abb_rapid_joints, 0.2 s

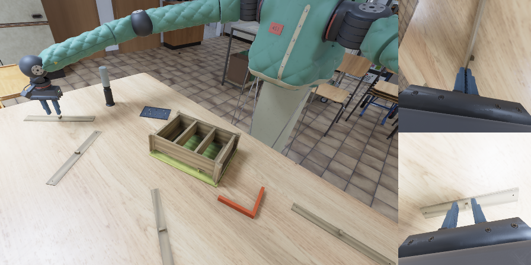R joints 72 43 -84 46 -96 77 -49, 971 -595 62, 0 0 -100, 78 -62 0, 30. L joints 72 57 -92 72 72 -94 -119, 778 664 49, -33 34 -88, 61 -63 -48, 3. Torso joints 730. Base. Camera 1088 380 621, -59 -50 -63, -70 71 9
T_ROB_R: MoveAbsJ [72.4,42.8,-83.5,45.9,-95.5,76.6,-48.7], vmax, fine, tool0;
T_ROB_R: g_MoveTo 30.0;
T_ROB_L: MoveAbsJ [71.5,57.4,-92.3,71.7,71.5,-94.5,-118.8], vmax, fine, tool0;
T_ROB_L: g_MoveTo 3.1;
Set_torso [729.8];
Set_base [0.0,0.0,0.0];

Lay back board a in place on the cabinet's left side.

T_ROB_R: MoveAbsJ [72.4,42.7,-83.5,45.7,-95.5,76.6,-48.8], vmax, fine, tool0;
T_ROB_L: MoveAbsJ [69.1,62.7,-87.5,75.9,76.4,-85.0,-120.1], vmax, fine, tool0;
T_ROB_L: g_MoveTo 0.0;
